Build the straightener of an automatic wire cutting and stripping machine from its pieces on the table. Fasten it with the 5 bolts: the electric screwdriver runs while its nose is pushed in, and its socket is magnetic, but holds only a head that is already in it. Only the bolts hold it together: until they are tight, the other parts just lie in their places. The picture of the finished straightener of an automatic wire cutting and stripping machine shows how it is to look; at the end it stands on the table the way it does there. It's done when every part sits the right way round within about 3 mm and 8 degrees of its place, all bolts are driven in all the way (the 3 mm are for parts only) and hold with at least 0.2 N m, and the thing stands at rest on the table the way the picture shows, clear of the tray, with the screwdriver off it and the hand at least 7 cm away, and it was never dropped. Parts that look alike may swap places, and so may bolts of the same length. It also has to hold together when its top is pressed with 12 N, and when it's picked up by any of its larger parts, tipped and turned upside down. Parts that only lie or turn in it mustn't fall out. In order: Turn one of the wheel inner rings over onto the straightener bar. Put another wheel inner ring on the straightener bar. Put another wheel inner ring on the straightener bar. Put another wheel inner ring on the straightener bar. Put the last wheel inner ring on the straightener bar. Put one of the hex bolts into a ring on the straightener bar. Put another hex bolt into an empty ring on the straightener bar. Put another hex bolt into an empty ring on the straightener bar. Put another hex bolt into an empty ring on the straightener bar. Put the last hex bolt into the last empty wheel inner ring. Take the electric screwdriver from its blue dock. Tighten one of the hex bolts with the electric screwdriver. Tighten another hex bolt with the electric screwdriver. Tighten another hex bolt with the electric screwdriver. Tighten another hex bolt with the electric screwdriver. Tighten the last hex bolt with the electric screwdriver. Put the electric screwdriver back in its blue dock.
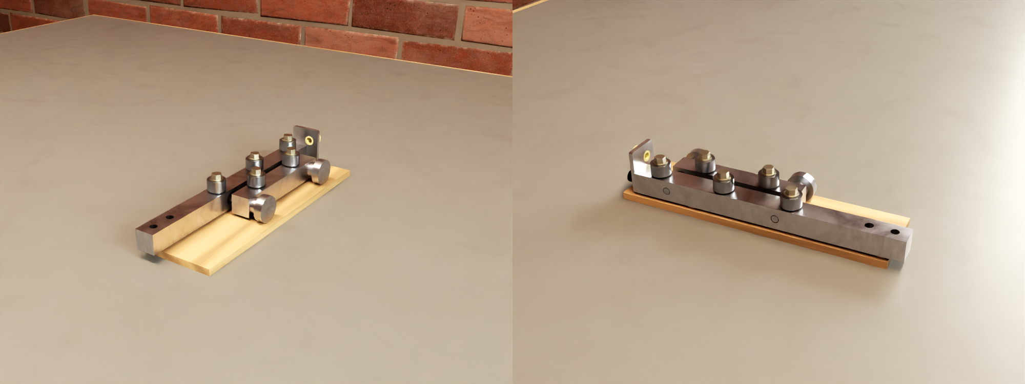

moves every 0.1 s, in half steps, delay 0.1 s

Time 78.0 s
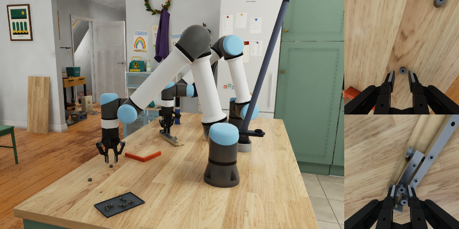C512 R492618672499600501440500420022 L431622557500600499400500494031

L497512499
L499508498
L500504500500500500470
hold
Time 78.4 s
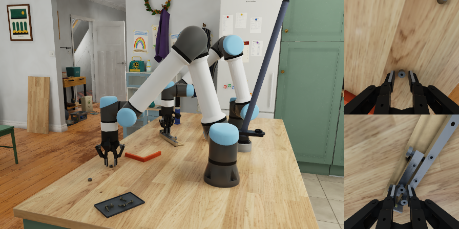C512 R492618672499600501440500420022 L431625556500600499400500494031

L500500500
hold
hold
hold
hold
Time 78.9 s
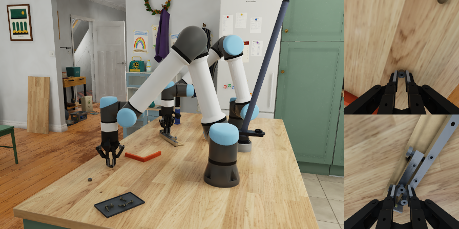C512 R492618672499600500440500420022 L430625557500600499400500493015

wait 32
R500496500 L500498500
R500478500 L502488506
R502458506 L506476510
R515448528 L508464516
R533452556500500500508 L513456521
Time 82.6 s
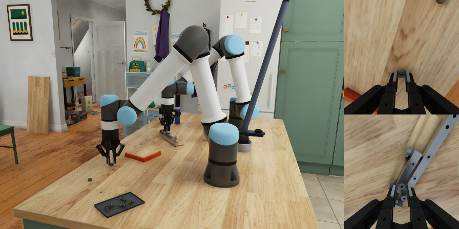C512 R493614672499600500440500420022 L431622558500600499400500494015

R547466576 L517450532500502500500
R554482588 L523452542
R558494593 L529458553500502500500
R559498595 L534466558
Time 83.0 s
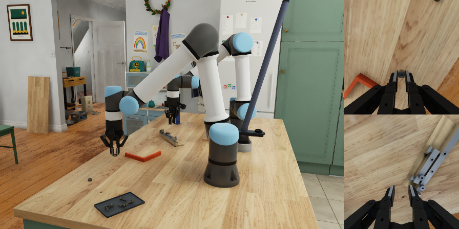C512 R503606690498600500440499420030 L436611566500600499400500494015

R560500597 L536472563500504500500
R558502593 L536482563
R558502593 L536490565501504497500
R560502592 L536496565
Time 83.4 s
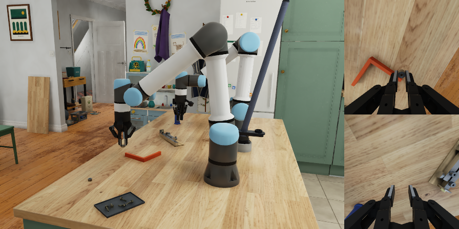C512 R514606708498600500440499420030 L442606578499600499400499496015

R562500596501500497500 L538498569502504499500
R559500595 L539500566
R559500595 L539500566500504500500
R558500593 L537500567500504500500
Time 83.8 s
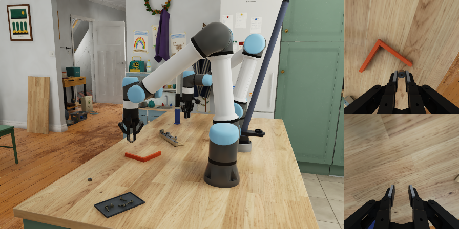C512 R529606731499600499440499420030 L452606594500600499400500499015

R558500593 L537500567502504499500
R559500595 L539502566502504499500
R560498597 L539502566502504499500
R559498595 L537500567500504500500
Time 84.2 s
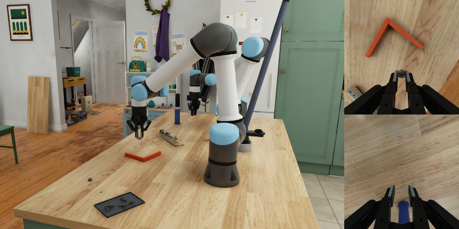C512 R542606751499600499440499420030 L460606609500600499400500502015

R558498593 L537500567500504500500
R558500593 L539500566502504499500
R559500595 L538500569502504499500
R559500595 L538500569
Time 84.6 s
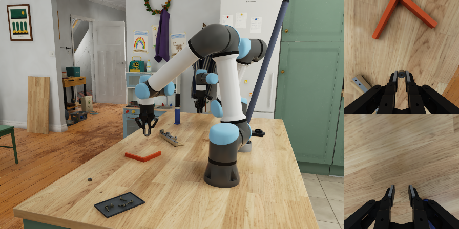C512 R554606771499600499440499420030 L468606623499600499400500505015

R558498598 L537502567502504499500
R558500598 L536502565502504499500
R559502595 L536502565502504499500
R559506595 L538506564
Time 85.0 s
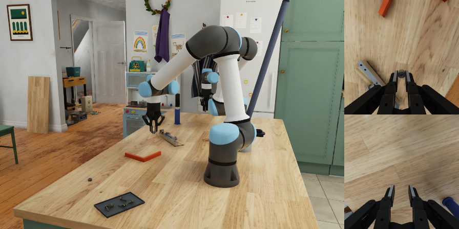C512 R567606791499600499440499420030 L476606638500600499400500508015

R559510595 L535508561500502500500
R559514595 L534512558500502500500
R557522589 L529512553
R553528586502498499500 L527514547502502499500
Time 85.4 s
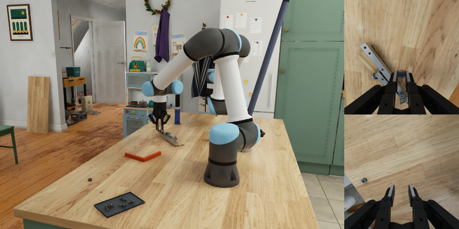C512 R579608811500600499440499420030 L484608651499600499400500509015

R548532578 L522516541
R541534566 L520516535
R534532553 L517516528500502500500
R527528545 L513514523
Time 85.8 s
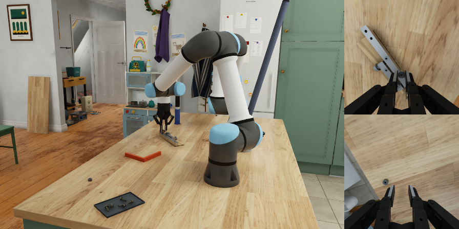C512 R589615826499600499441499419030 L489612659500600499401500510015

R520522535 L510512520
R515516526 L508508516
R508508514 L506504509
R502502506 L501502502
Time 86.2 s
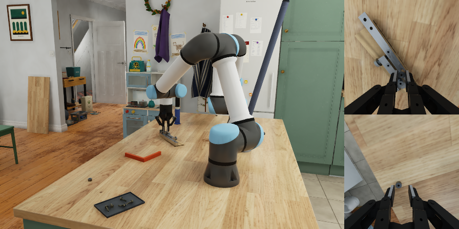C512 R593619833500600500441499419030 L491614663499600499401500511015

hold
hold
hold
hold
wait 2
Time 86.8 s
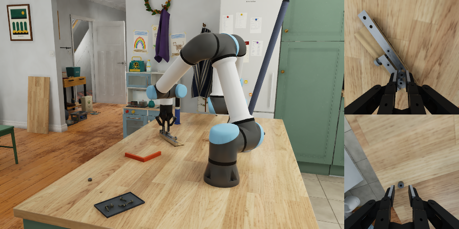C512 R593619833500600500441500419030 L491614663500600499401500511015

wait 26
L500506500
L500512500
L500516500
L500514500
L500510500
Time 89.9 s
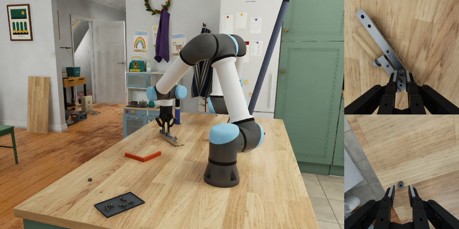C512 R593619833500600500441500419030 L491616663500600499401500511015

L500506500
L500504500
L500504500500500500514
L500502500500500500507
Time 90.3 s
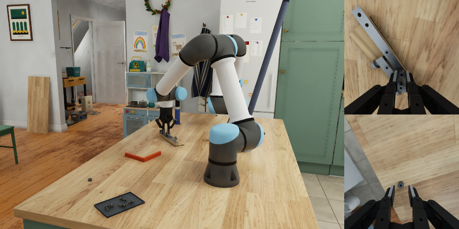C512 R593619833500600500441500419030 L491618663500600499401500511016

hold
hold
hold
hold
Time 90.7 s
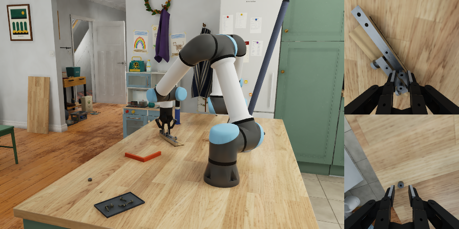C512 R593619833500600500441500419030 L491618663500600499401500511022

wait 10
R500502500
R500510500
R499518503
R498522505500502500500
R498518505
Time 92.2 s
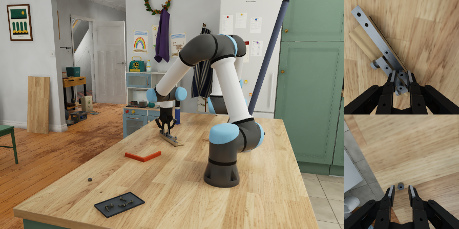C512 R593622834500600500441500419030 L491618663500600499401500511022

R499516503
R501512502
R500508500
R500502500502500499470
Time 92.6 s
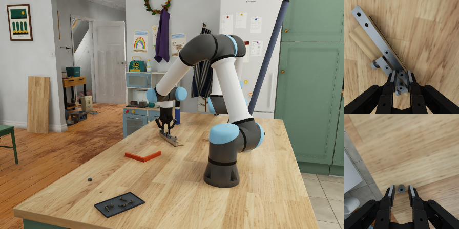C512 R593625834500600500440500420030 L491618663500600499401500511022

R498500501
R500500500500500500500
R500502500
hold
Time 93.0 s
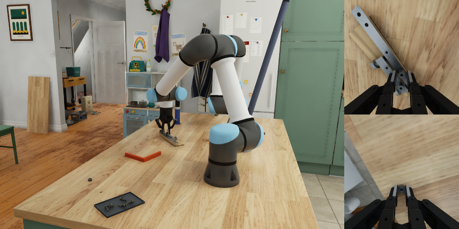C512 R593625834500600500440500420015 L491618663500600499401500511022

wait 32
R499498498
R493484488
R485466474
R479448459
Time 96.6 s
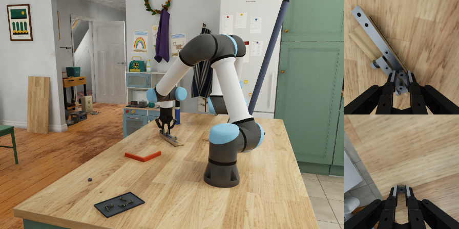C512 R591623833500600501440500420015 L491618663500600499401500511022

R472442446
R465444432
R458452420 L500496500
R453464413 L499476498
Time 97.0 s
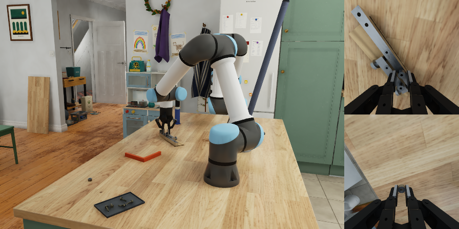C512 R585611820500600501440501420015 L491618663500600499401500511022

R451476410 L495456493
R447486405 L483448472
R447494405 L472456446500500500508
R449498404 L462468425
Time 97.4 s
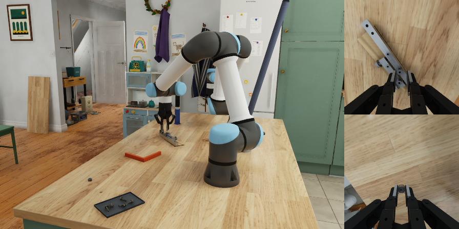C512 R574606800500600501440501420015 L488609659499600499401499511024

R449500404 L454482411
R449500404 L449492404
R449498404 L449498404
R447498405 L450500406
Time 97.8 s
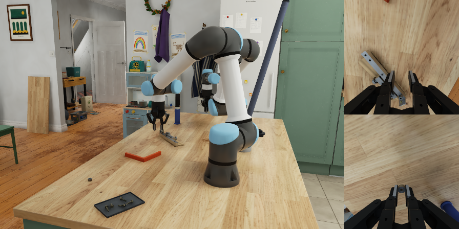C512 R563606779500600501440501420015 L478606640499600500401499511030

R447500405 L450500406
R450502406 L453500407
R449500404 L452500405
R447500403 L451500403
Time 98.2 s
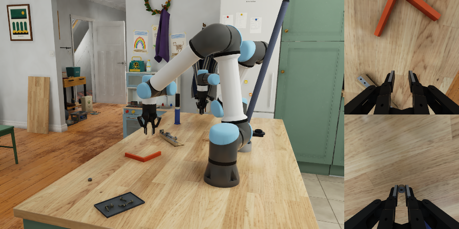C512 R552606759500600501440501420015 L468606619500600500401500511030

R445502405 L451500403
R448502407 L450500406
R449500404 L449500404
R450498406 L451498408
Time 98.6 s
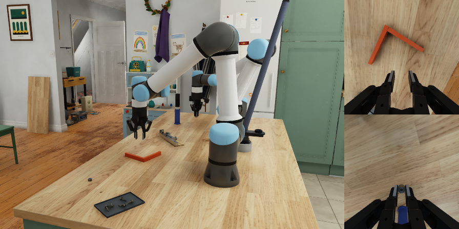C512 R541606739500600501440501420015 L457606599500600500401500511030

R449500404 L450498406
R447500405 L451500408
R447500403 L451500403
R447500405 L453500407
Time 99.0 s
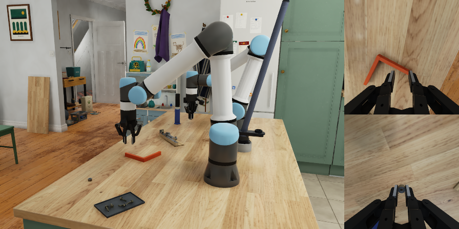C512 R531606718500600502440501420015 L447606578500600500401500511030

R447500403 L450500406
R449500404 L451502408500500500500
R448502402 L452504405
R448506402 L450510406
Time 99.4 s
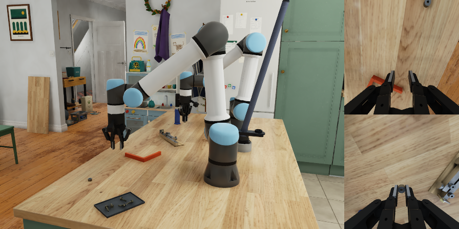C512 R518606695500600501440501420015 L435606555500600500401500511030

R447510405 L451514408
R448514407 L454522411
R450518412 L456526416
R457520423 L462532427
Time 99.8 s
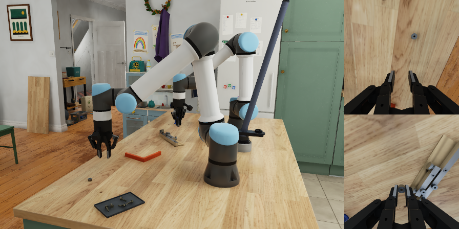C512 R509608677500600501440501420015 L426609538501600500401501511030

R463520433 L469534437
R469520443 L474532450
R473518455 L479528463
R480514465 L485522472
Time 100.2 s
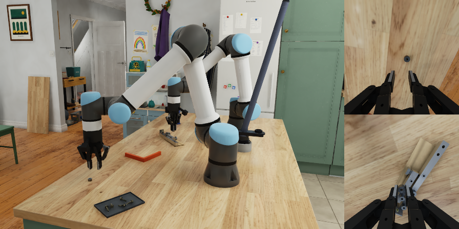C512 R502612664500600501440500420015 L420616525501600500401501511030

R486512475 L489516478
R492506486 L494508490
hold
hold
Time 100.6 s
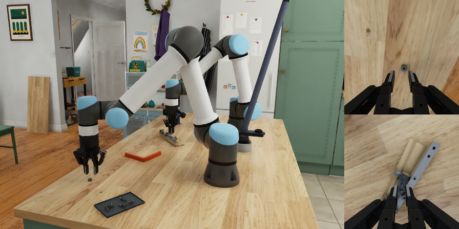C512 R499614659499600500440500420015 L418619521500600500401500511030

hold
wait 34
R498504501
R498512501
R500514500
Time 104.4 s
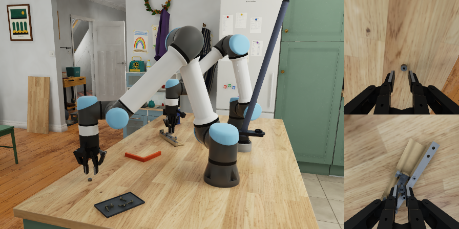C512 R499614659499600500440500420015 L418619522500600500401500511030

R500514500
R500512500
R501508502
R500504500
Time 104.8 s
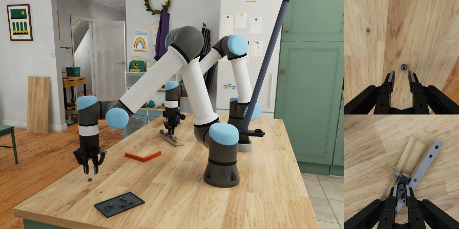C512 R499617659500600500440500420015 L418619522500600500401500511030

R500502500500500500514
R500502500500500500507
hold
hold
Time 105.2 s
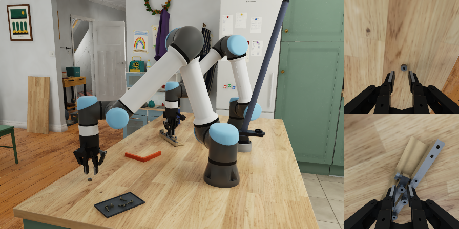C512 R499618659499600500440500420023 L418619522500600500401500511030

hold
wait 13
L497510499
L495518498
L494522496
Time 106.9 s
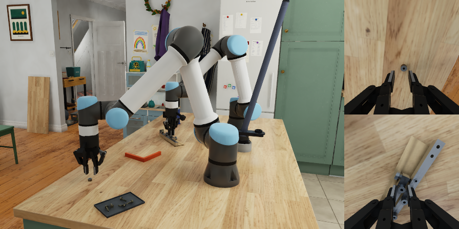C512 R499618659499600500440500420023 L418620521500600500401500511030

L495518498
L497516499
L497510499
L497506499498502501500
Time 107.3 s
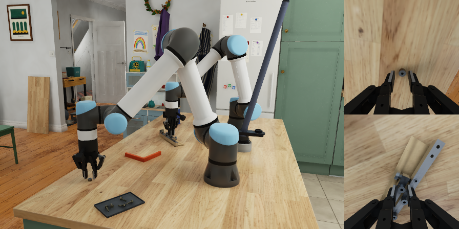C512 R499618659499600500440500420023 L417624521500600500401500511031

L497504499498502501470
L500502500
hold
hold
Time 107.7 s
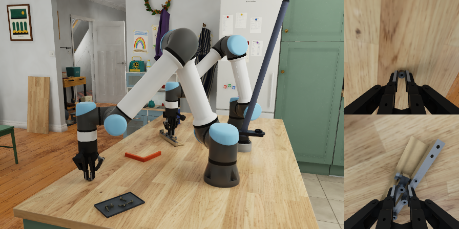C512 R499618659499600500440500420023 L416625521500600499401500512016

hold
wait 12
L505488507
L510470515
L518450529
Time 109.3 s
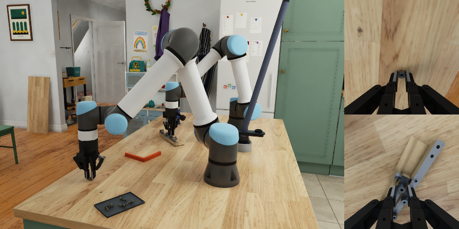C512 R499618659499600500440500420023 L417623522500600499401500512015

L526438544500504500500
L535438557500506500500
L545446570501506497500
R500486500 L552458583501508497500
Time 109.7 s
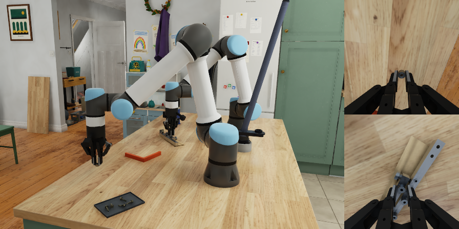C512 R499618659499600500440500420023 L423611532499600499401499515015

R501466502 L554472588502510499500
R501446514 L558488591502510499500
R503436535500500500528 L558494593500512500500
R506432558 L558498593500512500500
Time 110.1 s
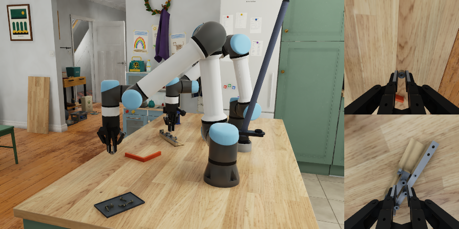C512 R499610662499600500440499420022 L436606552500600499402500522015

R509436576 L556500592502512499500
R509440589 L556500592502512499500
R510444595 L557502591501514497500
R510446597 L556502592502514499500
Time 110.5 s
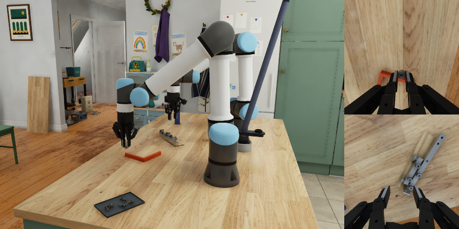C512 R501596678499600499440499420050 L448606572499600499405500531015

R510450595 L555502590502512499500
R510452595 L557500589502512499500
R512452596 L557500589502514499500
R511450599 L558500593502514499500
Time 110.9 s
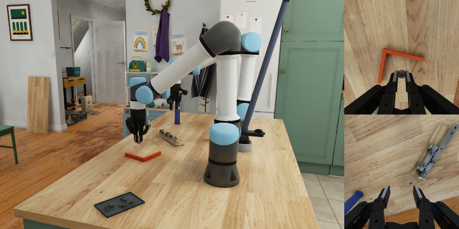C512 R504584702499600499440499420051 L462606594499600499409500541015

R510452597 L558500591502512499500
R508452598 L558500593502512499500
R507452598 L558500593502512499500
R507452598 L558502593502512499500
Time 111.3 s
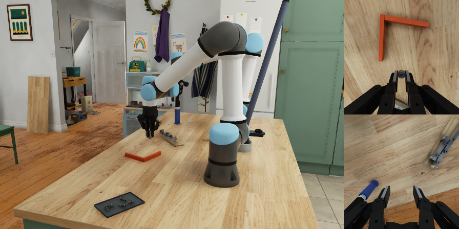C512 R505575720499600499440499420050 L473606611499600499413500549015

R508452598 L557504591502510499500
R509456600 L557508591502510499500
R510464597 L553514586502510499500
R509474593 L549518582502508499500
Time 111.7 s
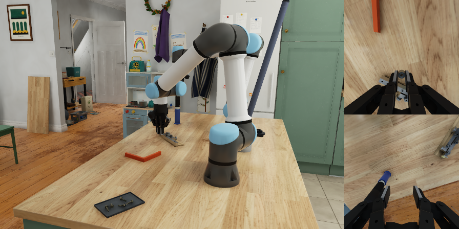C512 R508564743499600500440499420051 L487608633499600499417500556015

R509486582 L543520571502506499500
R507496572 L536520559502504499500
R506506560 L529520547502504499500
R503510546 L521518537
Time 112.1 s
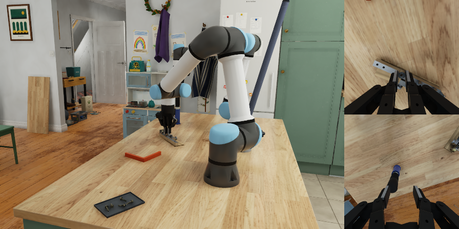C512 R510562759499600500440499420050 L495612646499600499420500559015

R502510533 L515514528
R502506521 L511510517
R501502508
R501500502
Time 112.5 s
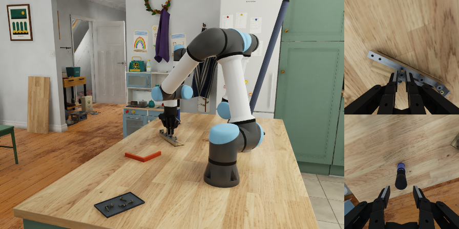C512 R510564764499600500440500420050 L497614650499600500420500560015

hold
hold
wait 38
L500504500
L498510501
